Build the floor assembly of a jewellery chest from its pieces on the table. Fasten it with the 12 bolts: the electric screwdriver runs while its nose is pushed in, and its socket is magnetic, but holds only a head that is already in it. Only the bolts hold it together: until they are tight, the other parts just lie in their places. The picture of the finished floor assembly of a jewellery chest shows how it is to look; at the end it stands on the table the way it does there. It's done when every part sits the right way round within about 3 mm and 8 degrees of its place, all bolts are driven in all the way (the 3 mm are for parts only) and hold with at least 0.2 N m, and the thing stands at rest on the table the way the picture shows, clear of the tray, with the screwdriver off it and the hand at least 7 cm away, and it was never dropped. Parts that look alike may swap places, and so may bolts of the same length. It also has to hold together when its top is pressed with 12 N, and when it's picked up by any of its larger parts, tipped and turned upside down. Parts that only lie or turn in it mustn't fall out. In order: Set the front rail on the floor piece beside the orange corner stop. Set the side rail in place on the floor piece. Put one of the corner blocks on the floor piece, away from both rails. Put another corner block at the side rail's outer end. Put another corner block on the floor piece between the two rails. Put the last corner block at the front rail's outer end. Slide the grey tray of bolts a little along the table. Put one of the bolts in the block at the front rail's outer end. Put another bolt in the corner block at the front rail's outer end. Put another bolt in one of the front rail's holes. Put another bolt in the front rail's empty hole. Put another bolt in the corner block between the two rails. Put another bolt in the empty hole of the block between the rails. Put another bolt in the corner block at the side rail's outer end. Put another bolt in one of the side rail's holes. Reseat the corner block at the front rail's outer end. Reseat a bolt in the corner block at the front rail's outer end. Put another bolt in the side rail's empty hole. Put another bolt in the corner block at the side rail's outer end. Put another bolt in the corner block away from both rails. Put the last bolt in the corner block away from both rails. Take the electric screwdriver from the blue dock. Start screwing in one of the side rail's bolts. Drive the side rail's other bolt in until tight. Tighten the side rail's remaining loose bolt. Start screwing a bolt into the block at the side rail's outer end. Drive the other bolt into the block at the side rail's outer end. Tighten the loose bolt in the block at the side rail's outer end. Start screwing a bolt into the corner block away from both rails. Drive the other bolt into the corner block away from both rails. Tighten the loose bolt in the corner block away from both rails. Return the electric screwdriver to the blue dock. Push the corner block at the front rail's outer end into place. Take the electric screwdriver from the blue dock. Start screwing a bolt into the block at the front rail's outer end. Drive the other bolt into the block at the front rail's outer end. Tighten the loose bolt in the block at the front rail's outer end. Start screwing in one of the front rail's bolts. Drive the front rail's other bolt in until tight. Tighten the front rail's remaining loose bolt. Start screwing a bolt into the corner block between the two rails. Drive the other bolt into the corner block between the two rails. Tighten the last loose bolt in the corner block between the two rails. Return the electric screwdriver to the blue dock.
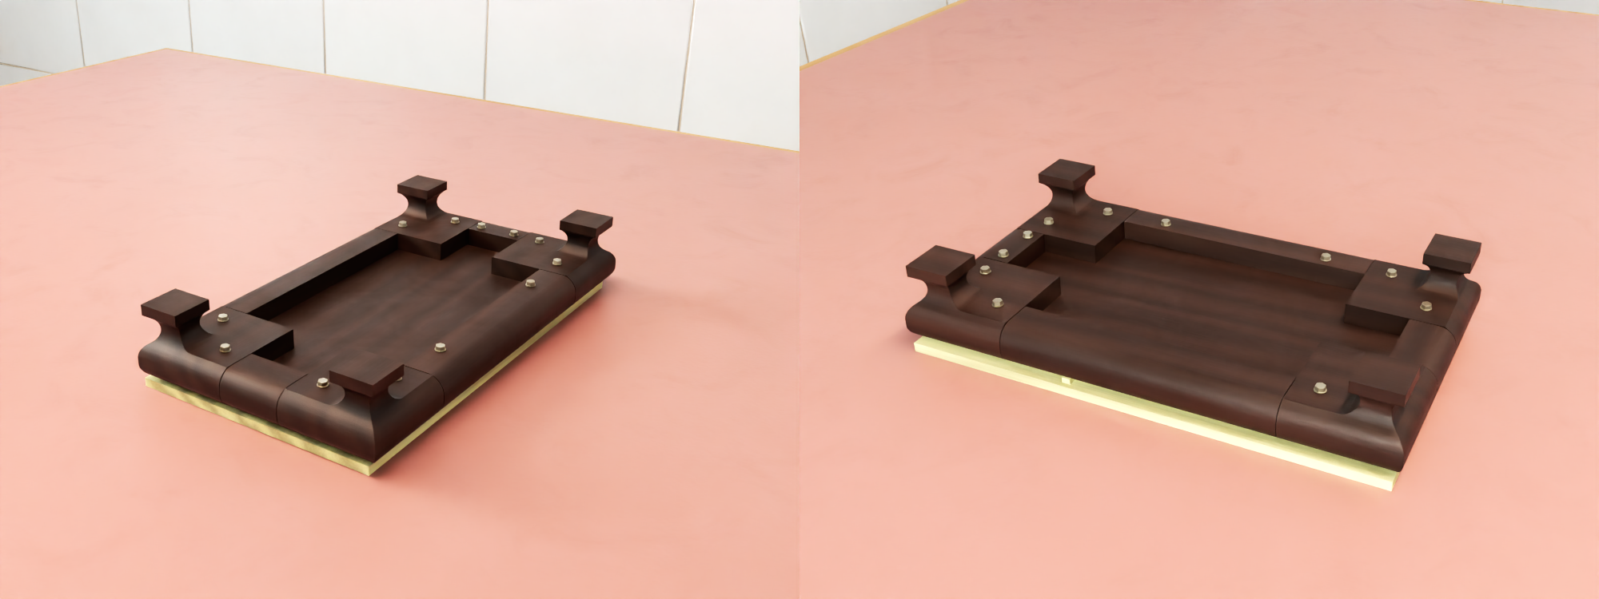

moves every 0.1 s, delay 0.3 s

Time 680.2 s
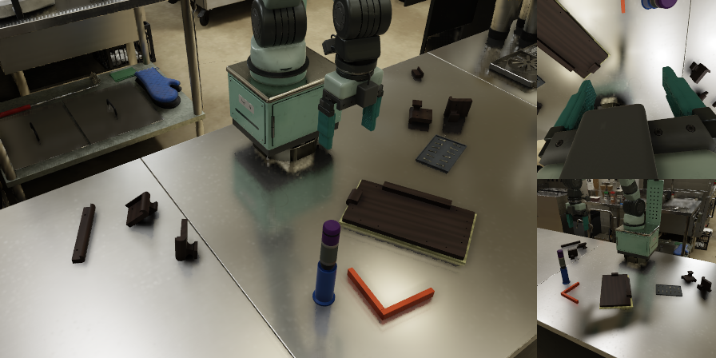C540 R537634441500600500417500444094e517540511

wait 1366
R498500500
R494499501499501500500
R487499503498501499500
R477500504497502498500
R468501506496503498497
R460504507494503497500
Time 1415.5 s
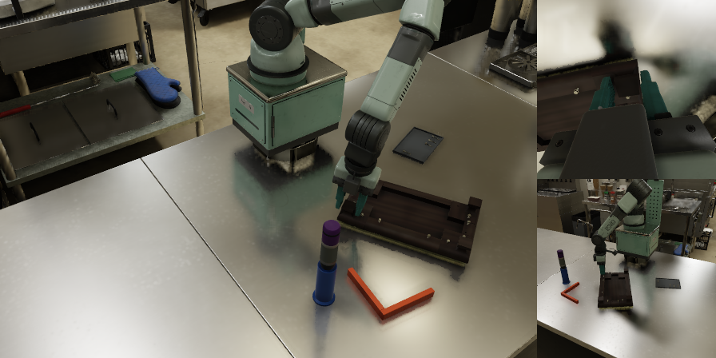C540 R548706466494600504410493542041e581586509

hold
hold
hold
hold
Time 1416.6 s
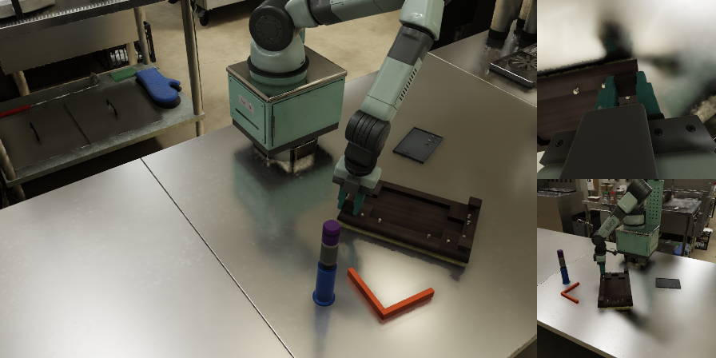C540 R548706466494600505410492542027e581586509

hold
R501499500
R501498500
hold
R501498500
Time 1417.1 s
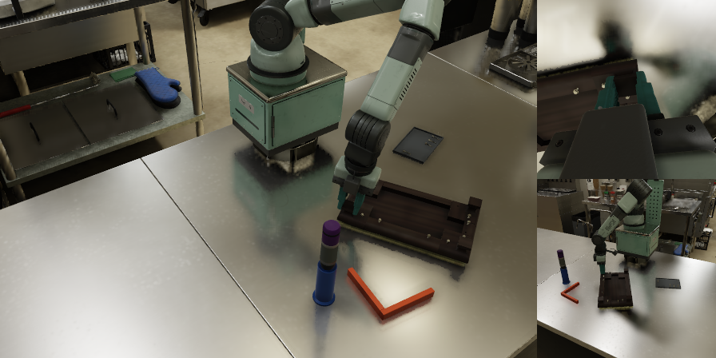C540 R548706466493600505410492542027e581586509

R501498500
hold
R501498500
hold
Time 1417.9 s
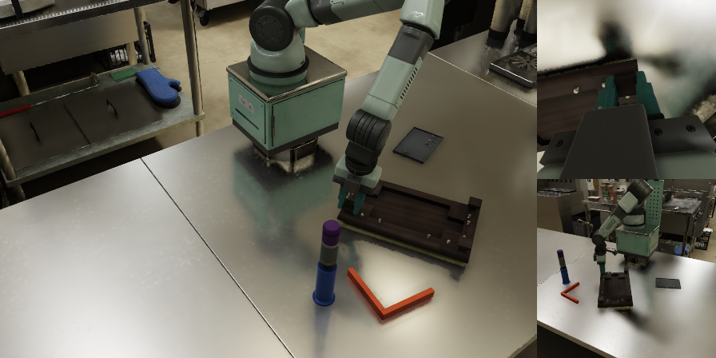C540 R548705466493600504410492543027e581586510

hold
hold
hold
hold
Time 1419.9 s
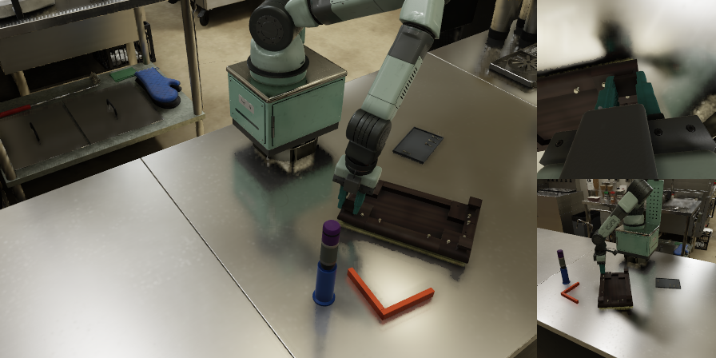C540 R548705466493600504410492543027e581586510

hold
hold
hold
hold
hold
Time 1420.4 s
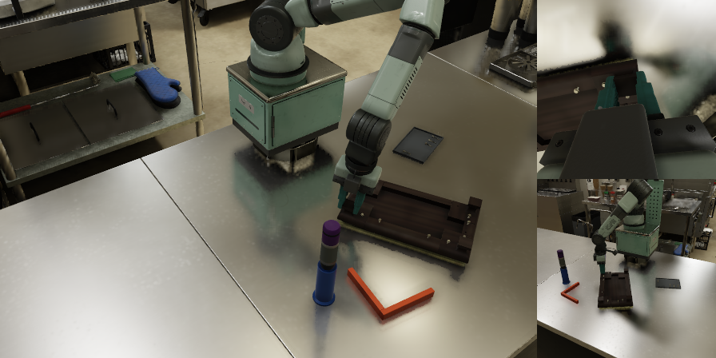C540 R548705466493600504410492543027e581586510

hold
hold
hold
hold
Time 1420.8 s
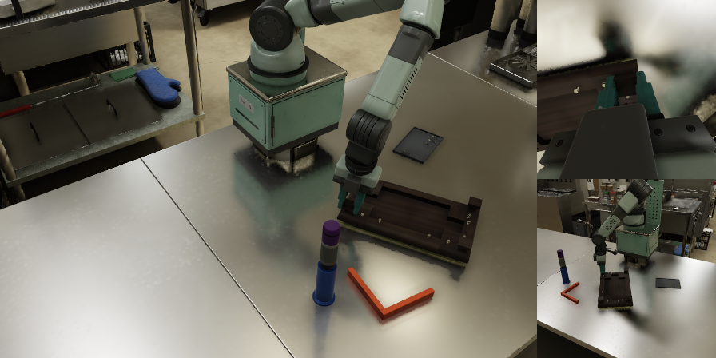C540 R548705466493600504410492543027e581586510

hold
hold
hold
hold
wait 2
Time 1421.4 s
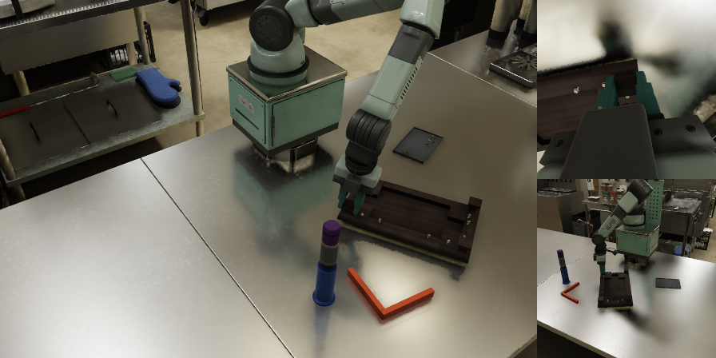C540 R548705466493600504410492543027e581586510

hold
hold
hold
hold
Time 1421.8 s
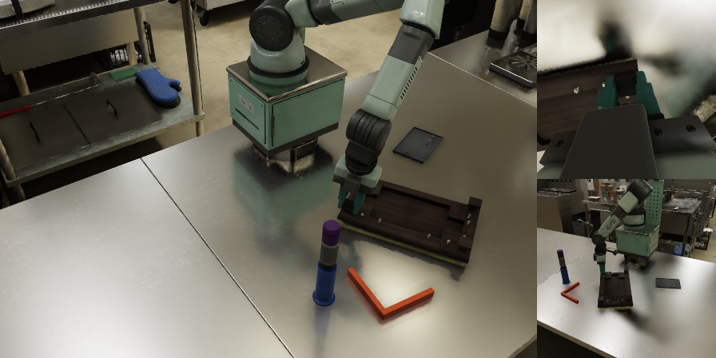C540 R548705466493600504410492543027e581586510

hold
hold
hold
hold
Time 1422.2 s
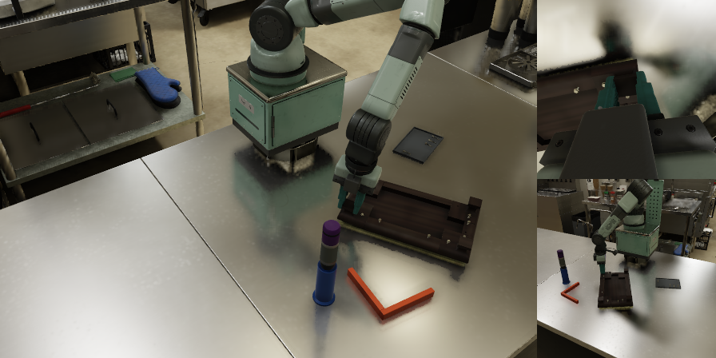C540 R548705466493600504410492543027e581586510

hold
hold
hold
hold
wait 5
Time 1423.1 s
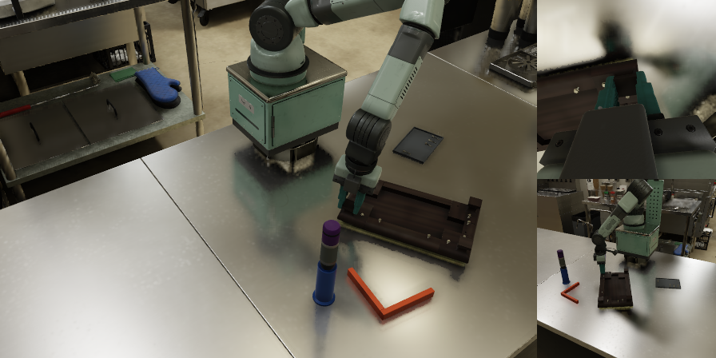C540 R548705466493600505410492543027e581586510

hold
hold
hold
hold
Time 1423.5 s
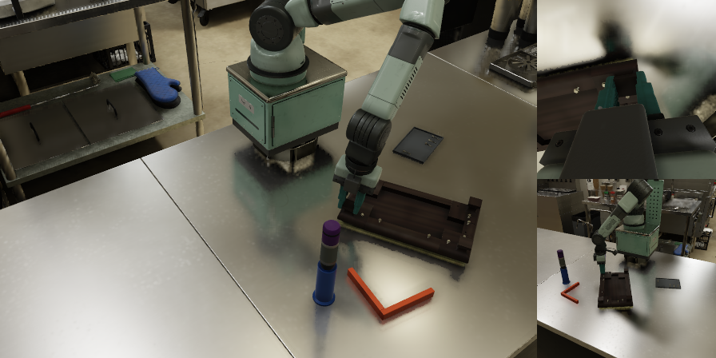C540 R548705466493600505410492543027e581586510

hold
hold
hold
hold
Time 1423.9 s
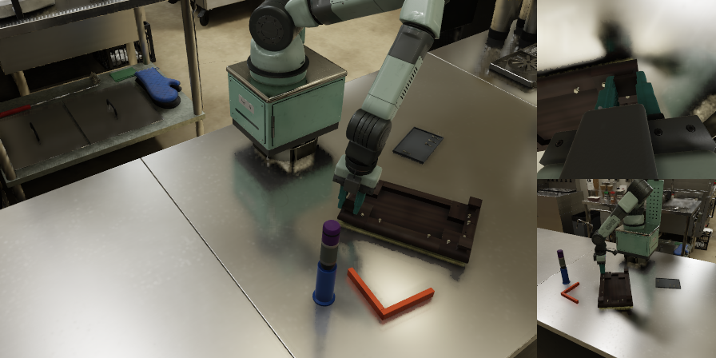C540 R548705466493600505410492543027e581586510

hold
hold
hold
hold
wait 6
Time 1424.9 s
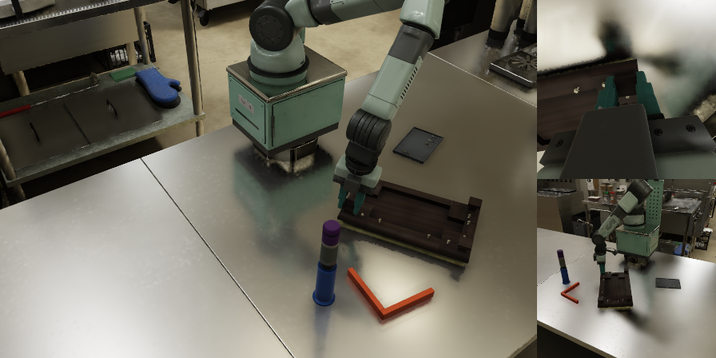C540 R548705466493600505410492543027e581586510

hold
hold
hold
hold
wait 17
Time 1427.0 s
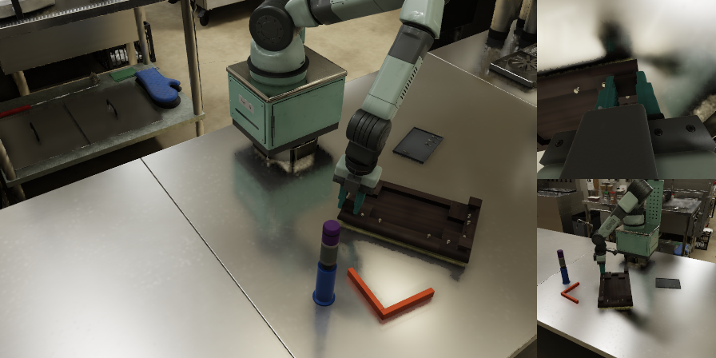C540 R548705466493600505410492543027e581586510

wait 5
R500499500
hold
R500498500
hold
R500497500
hold
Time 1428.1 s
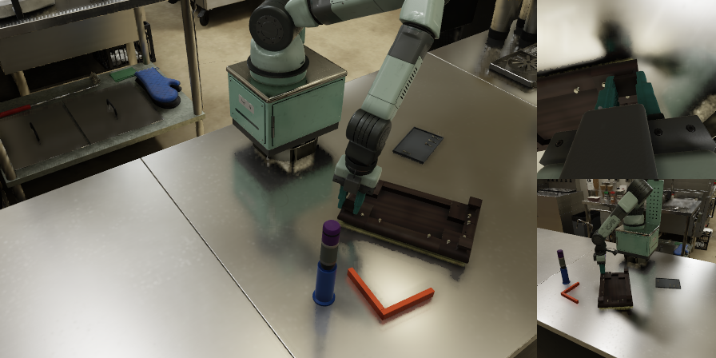C540 R548705466493600505410492543027e581585510

R500497500
hold
hold
hold
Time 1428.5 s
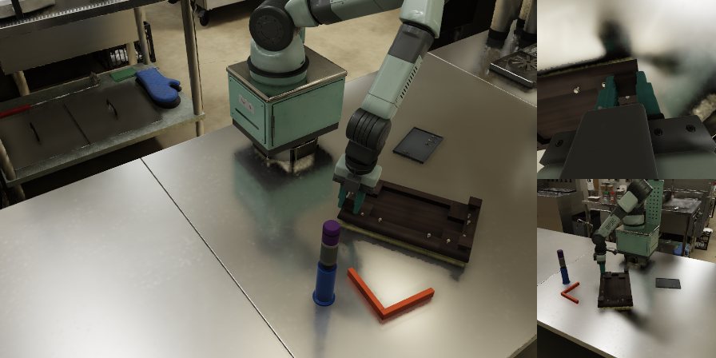C540 R548705467493600505410492542027e581585510

hold
hold
hold
hold
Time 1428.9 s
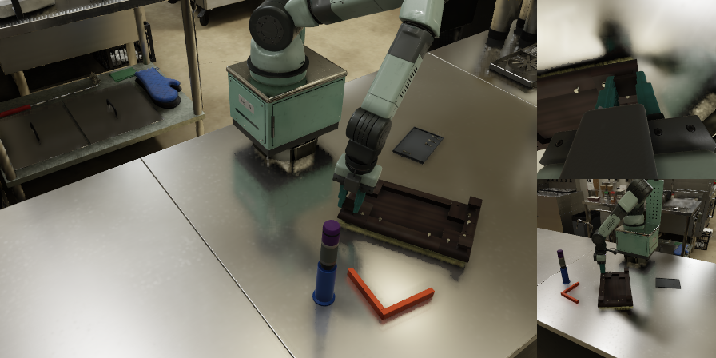C540 R548704467493600505410492542027e581585510

hold
hold
hold
hold
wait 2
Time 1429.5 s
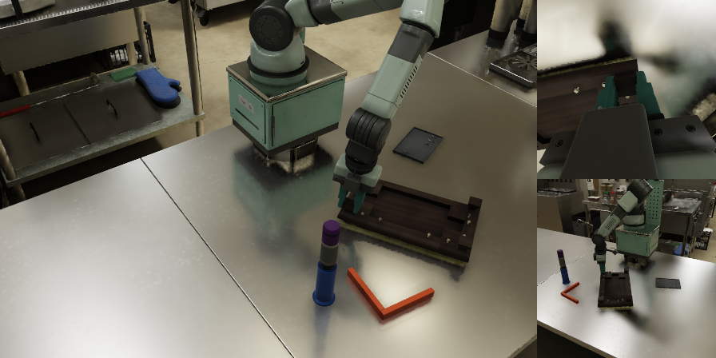C540 R548704467493600505410492542027e581585510

hold
hold
hold
hold
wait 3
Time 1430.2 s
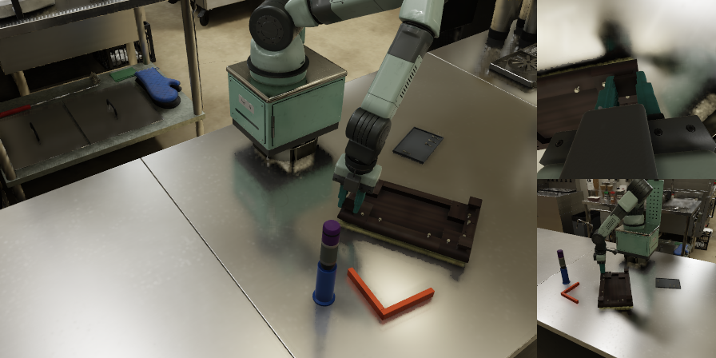C540 R548704466493600505410492543027e581585510

hold
hold
hold
hold
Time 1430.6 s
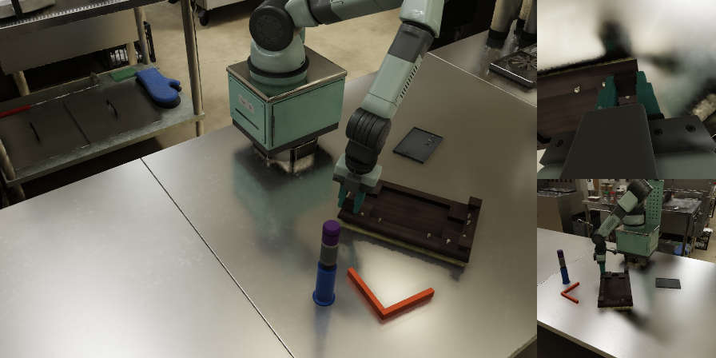C540 R548704467493600505410492542027e581585510

hold
hold
hold
hold
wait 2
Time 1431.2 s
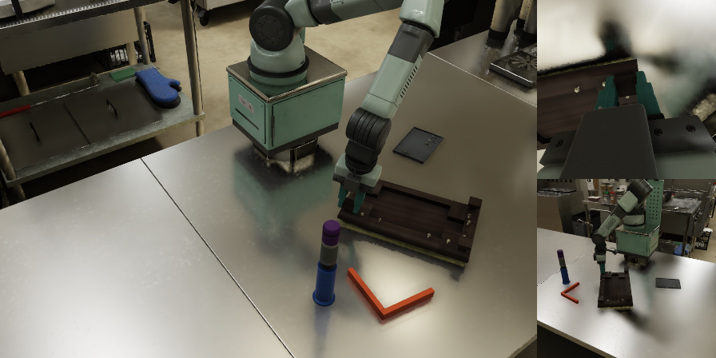C540 R548704467493600505410492542027e581585510

hold
hold
hold
hold
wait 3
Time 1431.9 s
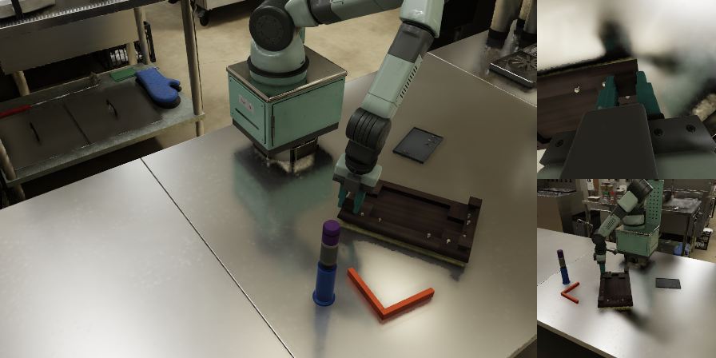C540 R548704467493600505410492542027e581585510

hold
hold
hold
hold
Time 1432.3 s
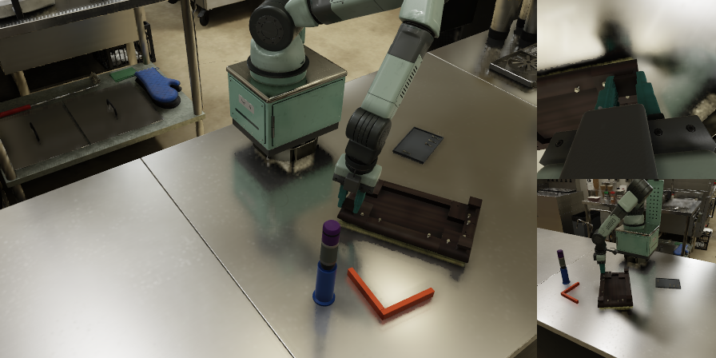C540 R548704467493600505410492542027e581585510

hold
hold
hold
hold
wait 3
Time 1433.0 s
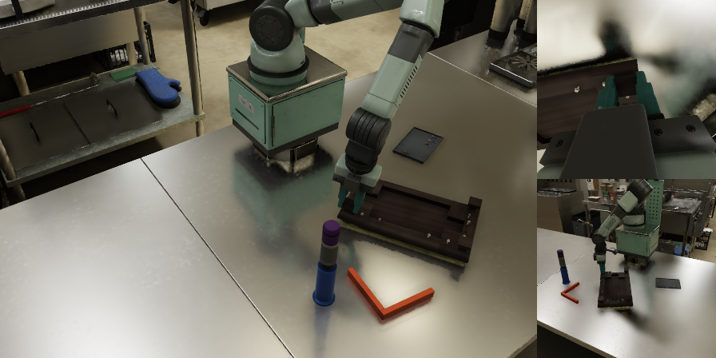C540 R548704467493600505410492542027e581585510

hold
hold
hold
hold
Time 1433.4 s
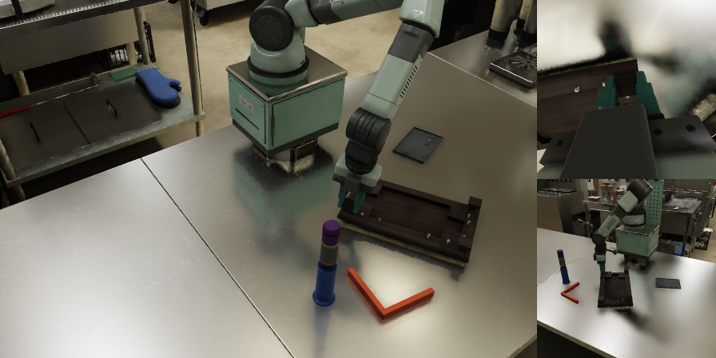C540 R548704467493600505410492542027e581585510

hold
hold
hold
hold
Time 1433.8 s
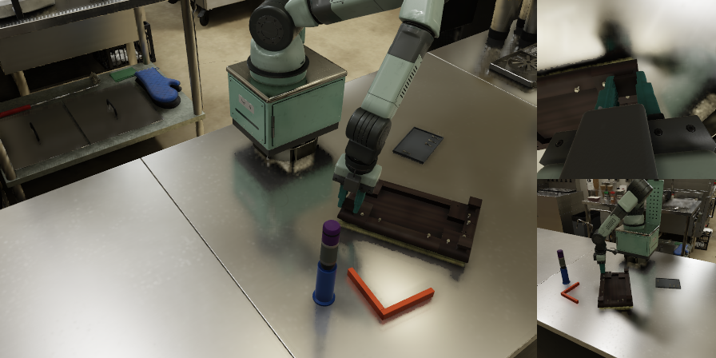C540 R548704467493600505410492542027e581585510

hold
hold
hold
hold
hold
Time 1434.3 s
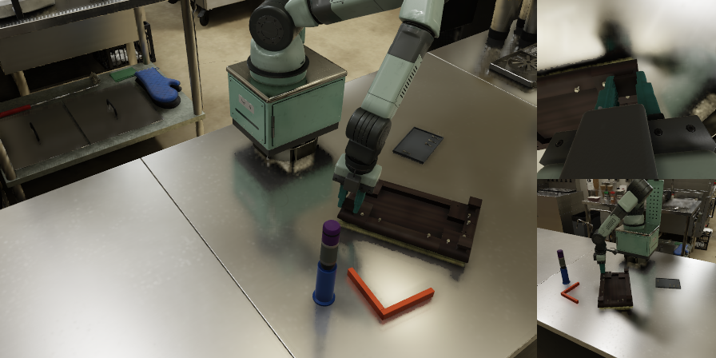C540 R548704467493600505410492542027e581585510

hold
hold
hold
hold
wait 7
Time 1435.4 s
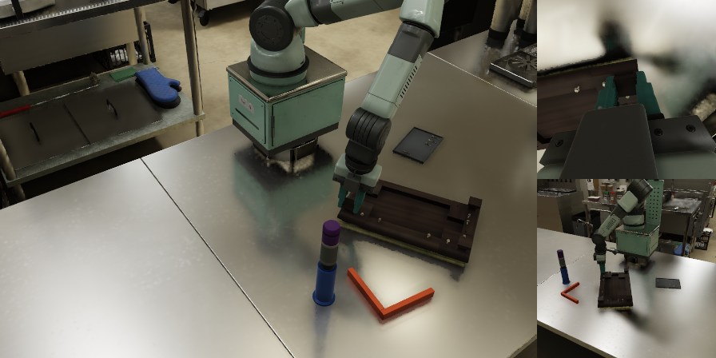C540 R548704467493600505410492542027e581585510

hold
hold
hold
hold
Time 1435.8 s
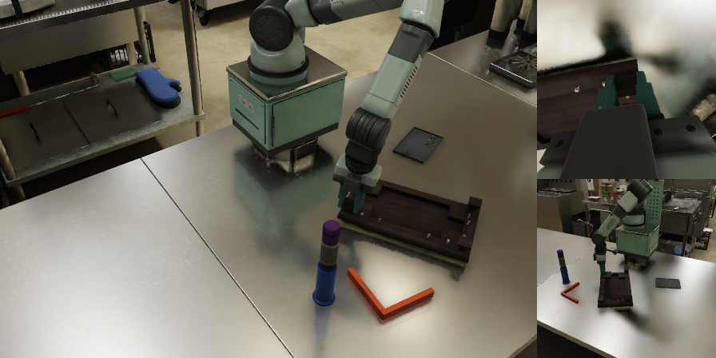C540 R548704467493600505410492542027e581585510

hold
hold
hold
hold
